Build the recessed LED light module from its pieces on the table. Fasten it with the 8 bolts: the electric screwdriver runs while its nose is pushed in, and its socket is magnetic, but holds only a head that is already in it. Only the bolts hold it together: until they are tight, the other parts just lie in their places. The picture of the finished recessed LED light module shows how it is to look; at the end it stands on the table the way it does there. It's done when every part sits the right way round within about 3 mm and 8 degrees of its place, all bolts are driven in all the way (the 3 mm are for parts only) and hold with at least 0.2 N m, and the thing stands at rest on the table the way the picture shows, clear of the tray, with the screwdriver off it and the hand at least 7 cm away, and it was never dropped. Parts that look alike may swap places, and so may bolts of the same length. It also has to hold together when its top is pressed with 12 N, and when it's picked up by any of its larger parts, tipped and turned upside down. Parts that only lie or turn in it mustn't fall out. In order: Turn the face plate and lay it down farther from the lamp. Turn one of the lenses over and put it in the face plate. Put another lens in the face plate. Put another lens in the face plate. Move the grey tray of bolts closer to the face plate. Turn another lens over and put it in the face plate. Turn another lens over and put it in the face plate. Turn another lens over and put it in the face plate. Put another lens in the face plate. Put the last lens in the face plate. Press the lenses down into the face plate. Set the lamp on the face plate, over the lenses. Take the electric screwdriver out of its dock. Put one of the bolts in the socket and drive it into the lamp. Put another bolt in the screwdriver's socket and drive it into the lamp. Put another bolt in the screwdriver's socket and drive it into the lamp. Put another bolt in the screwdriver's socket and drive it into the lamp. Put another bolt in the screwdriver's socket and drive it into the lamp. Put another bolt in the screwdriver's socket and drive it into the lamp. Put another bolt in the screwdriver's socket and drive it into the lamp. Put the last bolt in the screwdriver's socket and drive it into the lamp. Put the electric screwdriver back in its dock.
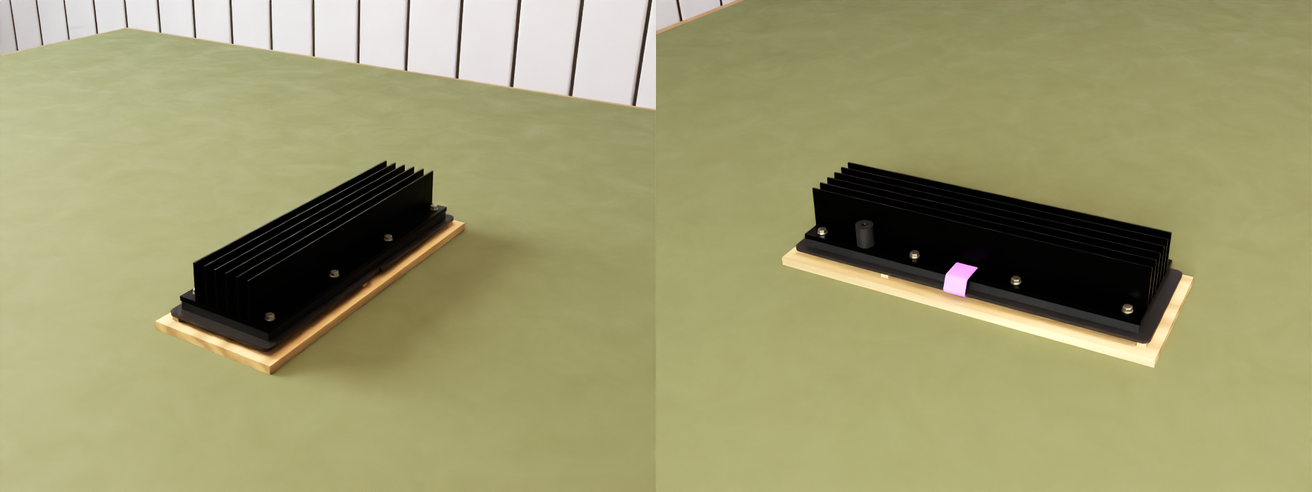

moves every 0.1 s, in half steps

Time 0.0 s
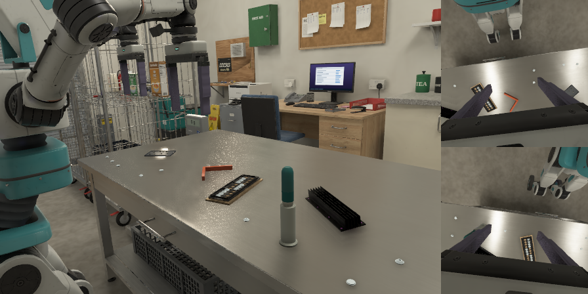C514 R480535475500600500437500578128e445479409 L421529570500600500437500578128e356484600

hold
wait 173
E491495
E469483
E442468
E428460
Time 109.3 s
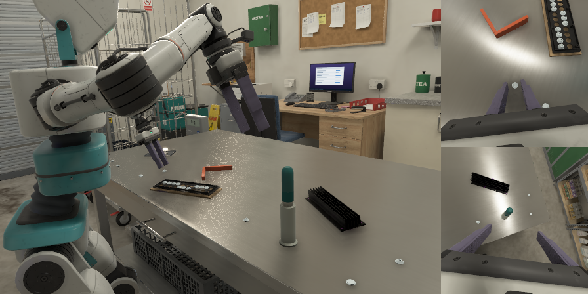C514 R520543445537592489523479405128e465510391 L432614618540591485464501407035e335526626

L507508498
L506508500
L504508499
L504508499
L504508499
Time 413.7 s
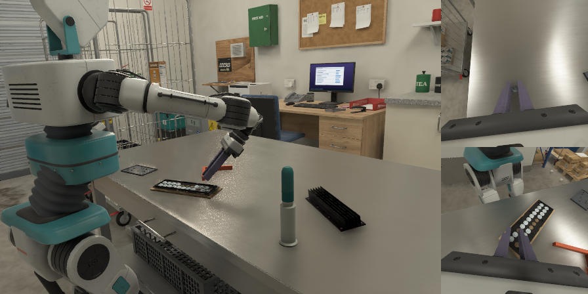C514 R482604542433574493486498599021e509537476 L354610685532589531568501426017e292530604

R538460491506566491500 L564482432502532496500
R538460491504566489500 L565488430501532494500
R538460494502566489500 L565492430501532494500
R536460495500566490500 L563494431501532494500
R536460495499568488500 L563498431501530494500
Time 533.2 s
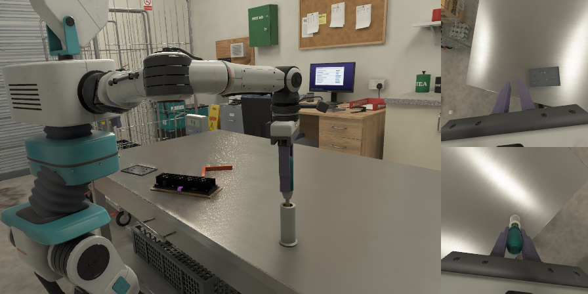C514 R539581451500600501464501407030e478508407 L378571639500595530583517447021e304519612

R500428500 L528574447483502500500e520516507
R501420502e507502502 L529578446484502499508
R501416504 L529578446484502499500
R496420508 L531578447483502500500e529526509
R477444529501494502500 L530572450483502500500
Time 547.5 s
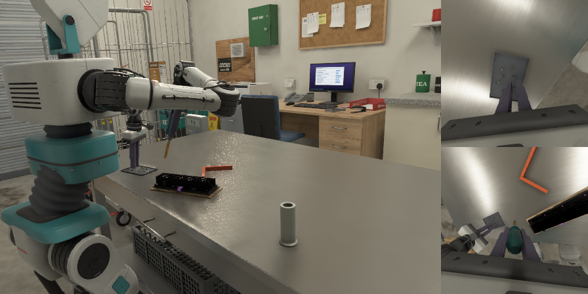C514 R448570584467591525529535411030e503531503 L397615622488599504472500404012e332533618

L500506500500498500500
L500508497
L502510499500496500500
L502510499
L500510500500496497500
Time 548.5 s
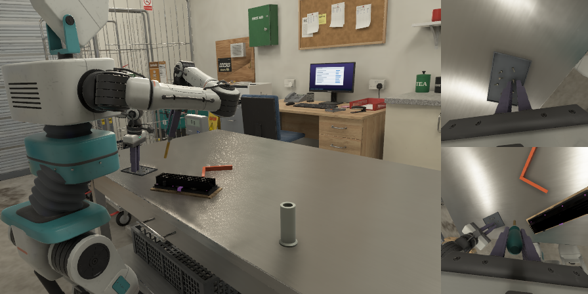C514 R448570584467591525529535411030e503531503 L398619621489599503475500403012e332535617

L498504501
L498504501
L500504503
L500500500
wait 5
L501500502500500500487
hold
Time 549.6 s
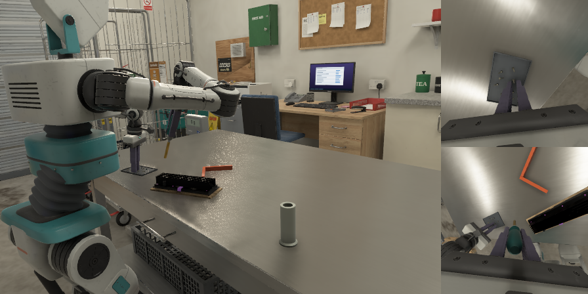C514 R448570584467591525529535411030e503531503 L398619621489599503475500403012e332535617

hold
L498500501
hold
hold
hold
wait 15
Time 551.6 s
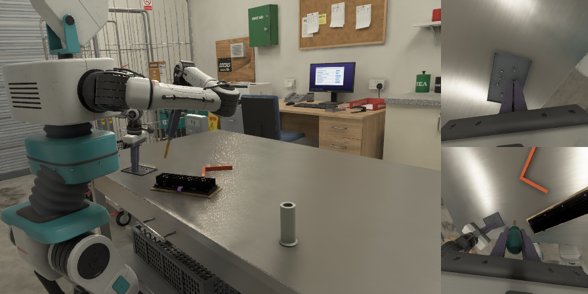C514 R448570584467591525529535411030e503531503 L397619622489599503475500403002e332535617

hold
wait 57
L500494500
L500486500
L503478498499502496500
L510472493496506488500
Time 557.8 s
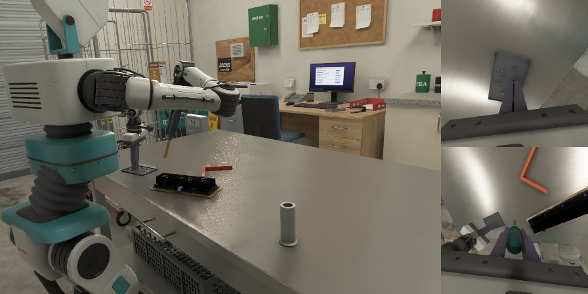C514 R448570584467591525529535411030e503531503 L398616621490599503475501403002e331534618

L519468486492510476500
L528466481488516464500
L540474470483520458500
L553484458481520454500
L563494454479520455500
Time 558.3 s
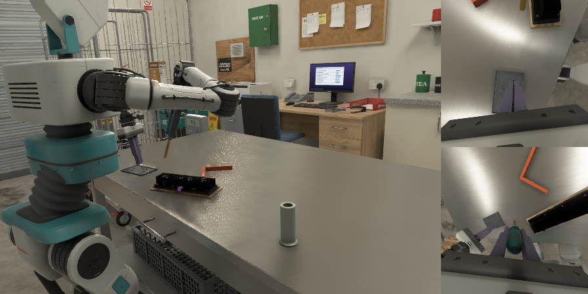C514 R448570584467591525529535411030e503531503 L407609614523597490460500408002e318534615

L564500452479520455500
R497506502 L563506454478518457500
R490516507 L558510457477518459500
R482532513 L548512464478516464500
R476542518 L537514473481512472500
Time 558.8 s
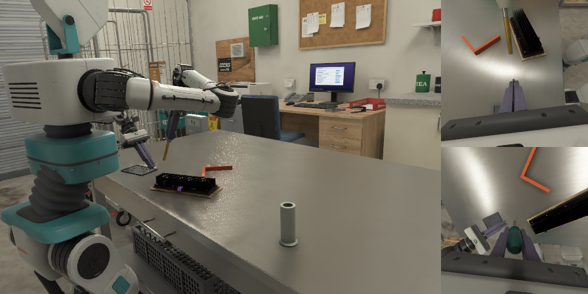C514 R447573585467591525529535411030e502533505 L422611603551579467445500416002e316543612

R478538517 L524512482487510480500
R486524511 L514508489490506487500
R494512505 L506506495495502494500
hold
hold
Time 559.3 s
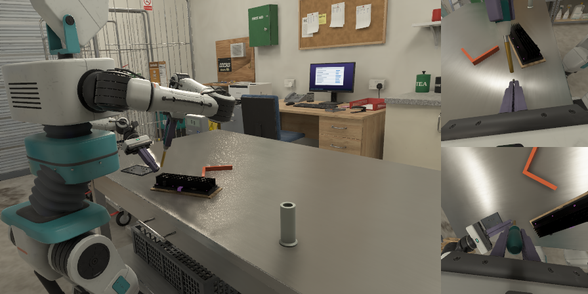C514 R442581588467591525529535411030e500536507 L427613599559568456440500420002e317549610

L500500500500500500500
hold
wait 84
R492498506
R483498510
R480504513
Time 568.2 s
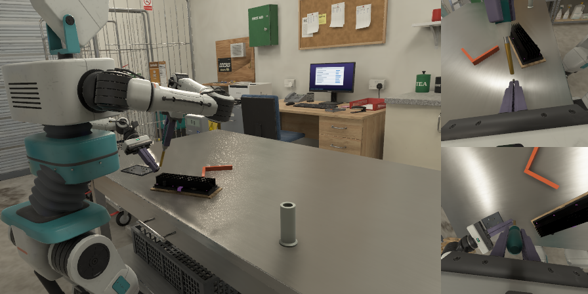C514 R441581589467591525529535411030e499536509 L427613599559568456440500420002e317549610

R484510512
R492512506 L499498498
R500508500
R500502500
R498500504
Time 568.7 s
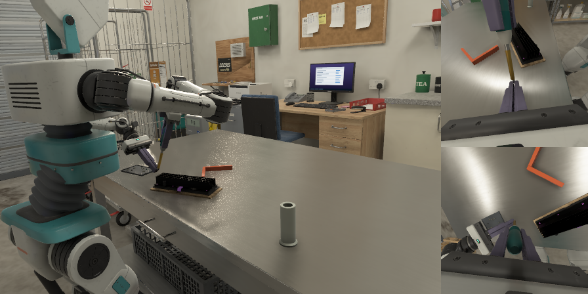C514 R439583591467591525529535411030e497537510 L427613599559568456440500420002e317549610

hold
R496498501
R496500498
R496500495
R499502498
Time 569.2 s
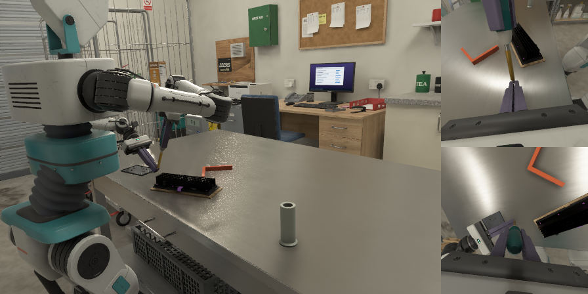C514 R438583591468591525529535411030e497537511 L427613599559568456440500420002e317549610

R500502500
hold
R500500500
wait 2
R498500501
hold
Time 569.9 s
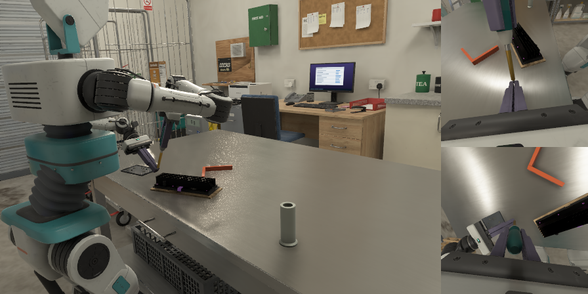C514 R438583591467591525529535411030e497537511 L427613599559568456440500420002e317549610

hold
hold
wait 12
R500500497
R501498494
R502500496 L500500500
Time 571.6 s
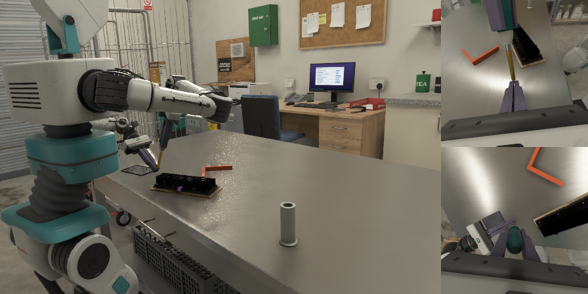C514 R438583590467591525529535411030e497537510 L427613599559568456440500420002e317549610

R500504497
R500502500
R498500501
R497500502
R496500501
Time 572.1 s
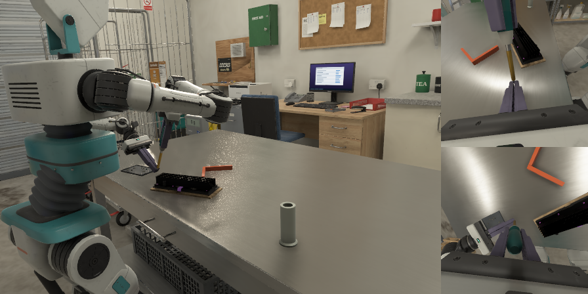C514 R438583591467591525529535411030e497537510 L427613599559568456440500420002e317549610

R498500497
R499500496
R500500497
R502500499
hold
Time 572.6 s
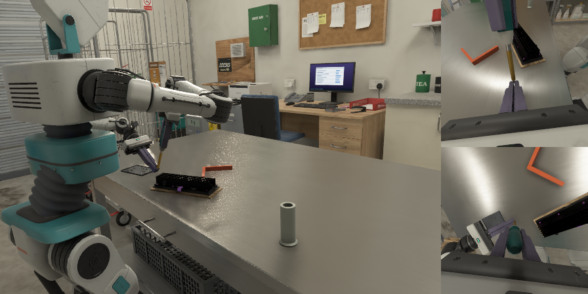C514 R438583590467591526529535411030e498537510 L427613599559568456440500420002e317549610

hold
hold
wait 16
R498502501500494497500
R497502502504484495500
R497502502505478494500
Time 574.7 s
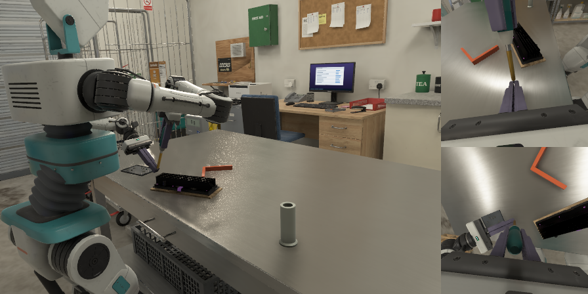C514 R438583591467591525537537414030e497537510 L427613599559568456440500420002e317549610

R498502501508476494500
R498502501508476494500
R498502501508478494500
R498502501508478494500
R498500501508476494500
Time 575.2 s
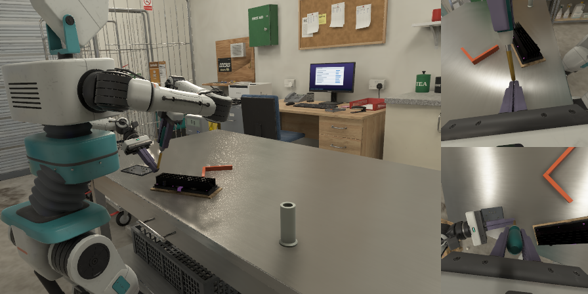C514 R438583591468591525557540428030e497537511 L427613599559568456440500420001e317549610

R498500501508476494500
R498502501508478494500
R500502500509478496500
R500502500509478496500
R500502500508478494500
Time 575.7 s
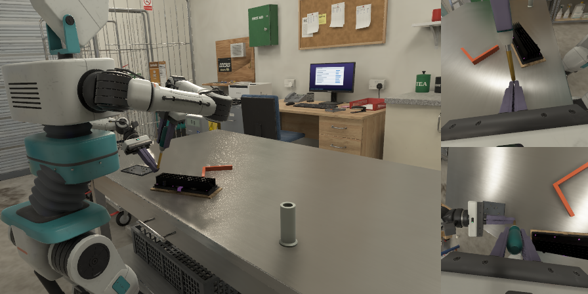C514 R438583591467591525573541445030e497536511 L427613599559568456440500420002e317549610

R498502501508476494500
R498502501508476494500
R498500501508478494500
R498500501508478494500
R498500501509478496500
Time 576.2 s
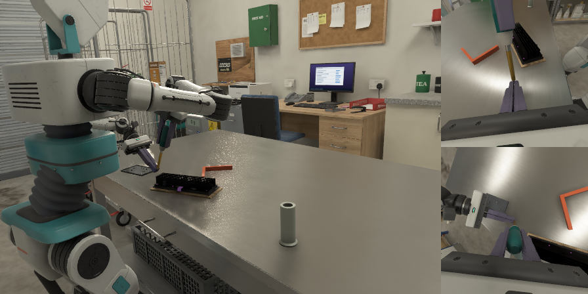C514 R438583591468592524586539466030e497536511 L427613599559568456440500420001e317549610

R498502501509478496500
R500502500509476496500
R498502501509476496500
R497502500508478494500
R497500500510478493500
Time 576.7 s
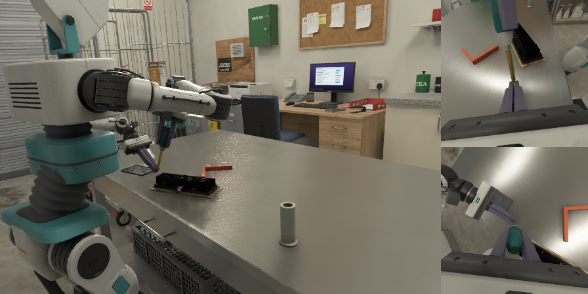C514 R438583591467591524593536489030e497536511 L427613599559568456440500420002e317549610

R497500500509478496500
R498502501509478496500
R498502501508476494500 L502498499499500498500
R498500501508476494500
R498500501509478496500
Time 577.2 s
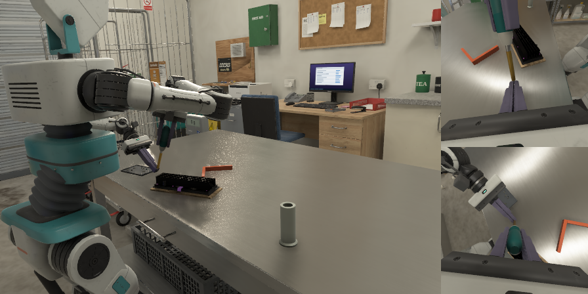C514 R438583591468592524595530513030e497535511 L427613599559568456440500420001e317549610

R498500501504490499500
R498500501498510504500
R497500500496516505500
hold
R498500501
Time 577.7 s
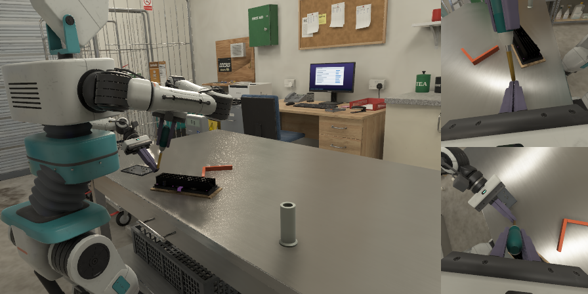C514 R438583591468591525595531509030e498535511 L427613599559568456440500420001e317549610

hold
hold
hold
hold
hold
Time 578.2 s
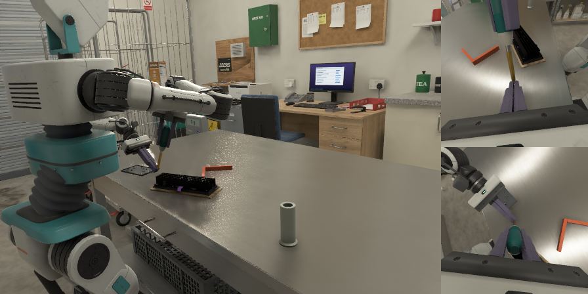C514 R438583591468591525595531509030e498535511 L427613599559568456440500420001e317549610

hold
hold
hold
hold
hold
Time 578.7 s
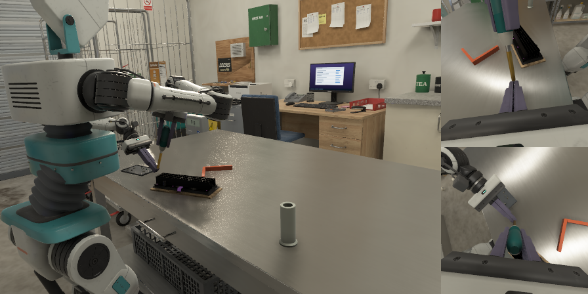C514 R438583591468591525595531509030e498535511 L427613599559568456440500420001e317549610

hold
hold
hold
hold
R498500501500502503500
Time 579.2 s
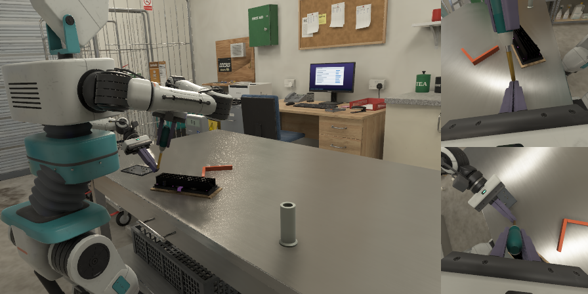C514 R438583591468591525595531509030e498535511 L427613599559568456440500420001e317549610

R500496500496512505500
R502492499493520508500
R503496498495514504500
R503502498
R501502502 L498502501
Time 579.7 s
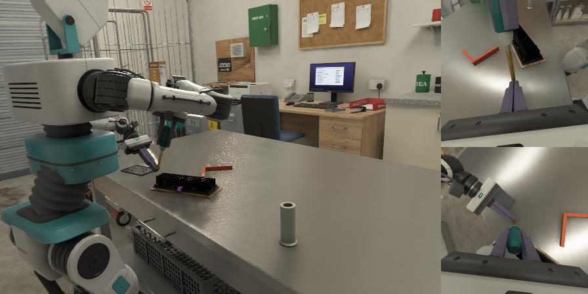C514 R438583590467591525594534499030e498535510 L427613599559567456440500420001e317549610

R500500503
R497498502
R496498501
R496498498
R499498496
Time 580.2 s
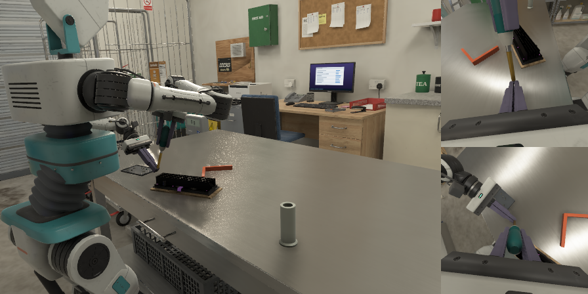C514 R438583591468592525594533498030e498535511 L427613599559567456440500420002e317549610

R500500497500500503500
R503500500
hold
hold
hold
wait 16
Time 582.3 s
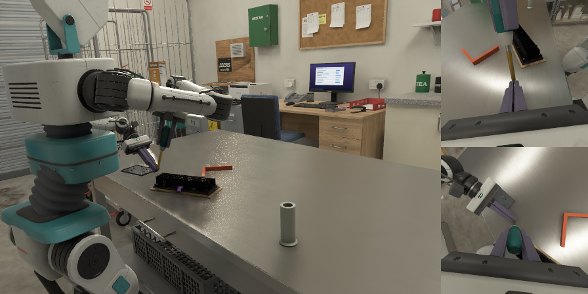C514 R438583591467591524594534498030e498536510 L427613599559567456440500420002e317549610

R497500500498506501500
R496504501494514505500
R496504501492520506500
R497502500492522506500
R497500500492522506500
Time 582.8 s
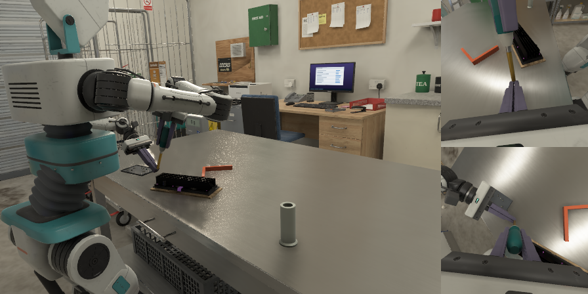C514 R438584591468591525591537484030e497536511 L427613599559568456440500420001e317549610

R500500500490522507500
R500500500490522507500
R497500500490524507500
R497500500492524506500
R497500500492522506500
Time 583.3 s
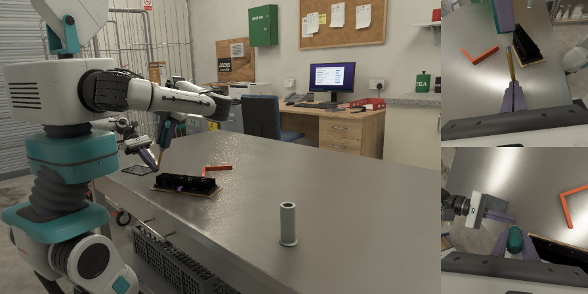C514 R438584591468591524583540460030e497536511 L427613599559568456440500420001e317549610

R500500500493522508500
R500500500493522508500
R498500501490522507500
R498500501490522507500
R497500500492522506500
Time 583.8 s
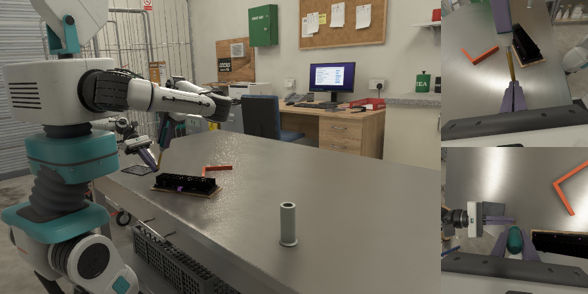C514 R438584591467591524569541440030e497537511 L427613599559568456440500420002e317549610

R497500500492522506500
R499500498492522506500
R500500500490522507500
R500500500490522507500
R500502500492522506500
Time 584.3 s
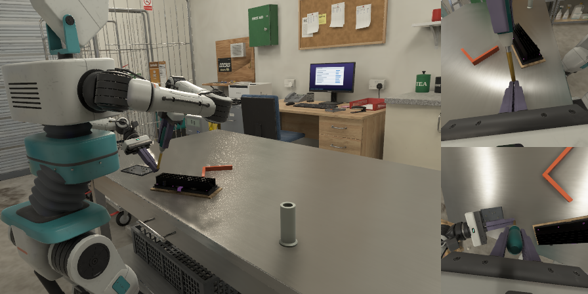C514 R438583591467591524554539425030e497537511 L427613599559568456440500420002e317549610

R499502498492522506500
R500500500490524507500
R500500500490524507500
R497500500492522506500
R497500500492522506500
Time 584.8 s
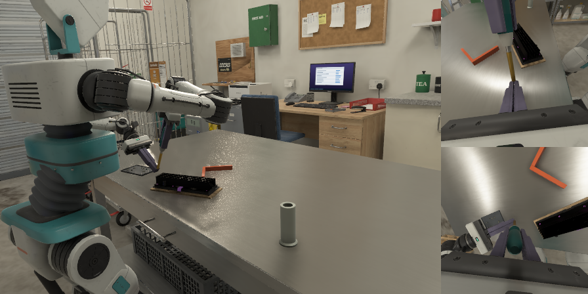C514 R438584591467591525531535412030e497538511 L427613599559568456440500420001e317549610

R499500498490522507500
R499502498490522507500
R499502498492522506500
hold
R500502500502492499500
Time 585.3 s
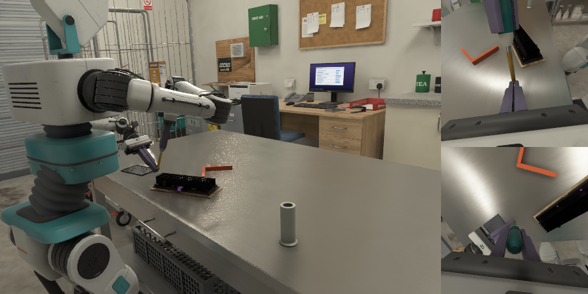C514 R438584591467591525512531406030e497538510 L427613599559568456440500420002e317549610

R500502500502484496500
R499500498500490497500
hold
R499502498
hold
hold
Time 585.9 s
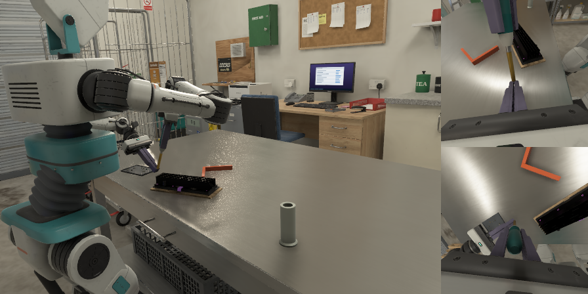C514 R438584591467591525519532407030e497538511 L427613599559568456440500420002e317549610

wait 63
L500498500500500500514
L500498500500500500510
hold
hold
hold
hold
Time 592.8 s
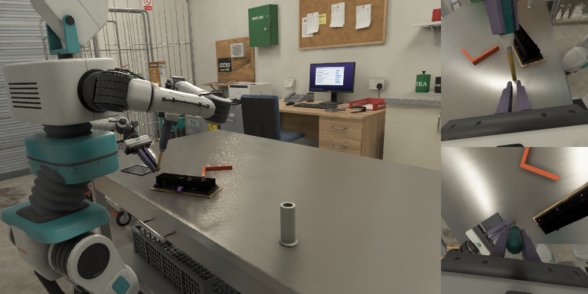C514 R438584590468592524520531407030e497538511 L427613599559568456440500420012e317549610

hold
L492502503
L486498508499502498500
R503492500500492500500 L494480499498508497500
R507486500500482497500 L506462485496512495500
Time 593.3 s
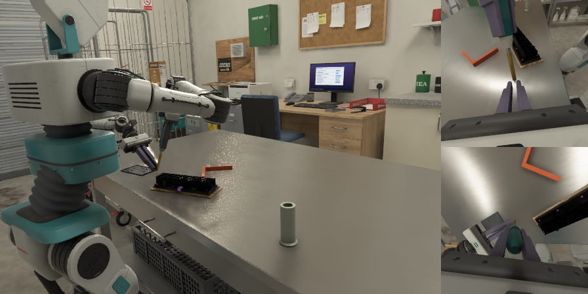C514 R438583591467592522524531408030e496538511 L426610599558566453437500422012e317548610

R510478500498466494500 L511466482498510497500
R514472499497450492500 L511480484496508498500
R514470495497436490500 L510488487
R513472490498430487500 L509490488499504498500
R511476484500428487500 L508490487499506498500
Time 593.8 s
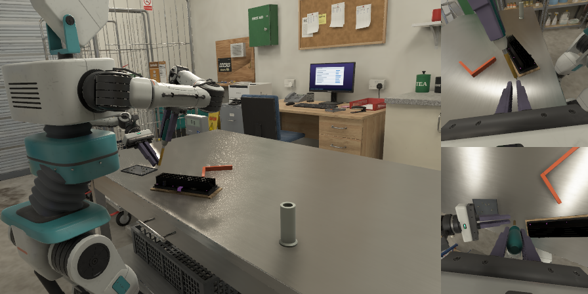C514 R441577589468595503567525430030e492530520 L429605596557564448433500426012e319548611

R509480478503426488500 L509490488499506498500
R510486470503428488500 L509490488499504498500
R510492463503430488500e499464506 L509490488499504498500e508494504
R509494458506430488500e509462496 L509490488499504498500
R510496453507430490500e516462485 L512490483498506497500e514500502
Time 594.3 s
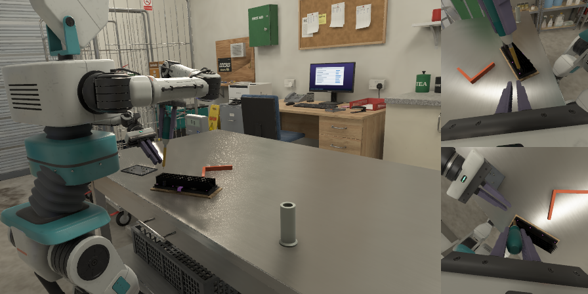C514 R444574581484598489598515490030e490521523 L431602593555563445429500429012e322548612

R511498447507430492500 L530488460495512496500
R512496446508428494500 L552484439494518495500
R514500442508428494500 L561492428494520495500
R516498441509430496500 L562494426492518493500
R517496440510432497500 L561498427492518493500
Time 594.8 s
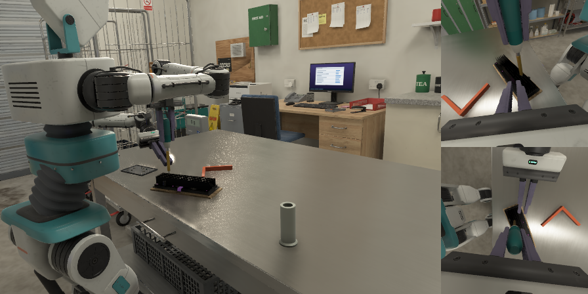C514 R448574563499600493578505562030e498518514 L446599574548555432418500443012e338552611

R520496443510436500500 L560502430494520495500
R517496452508446501500 L557504433494518495500
R513498463506458501500 L552506436494518495500
R509498476503472500500 L543506448494516495500
R506498485500482500500 L533504461495512496500
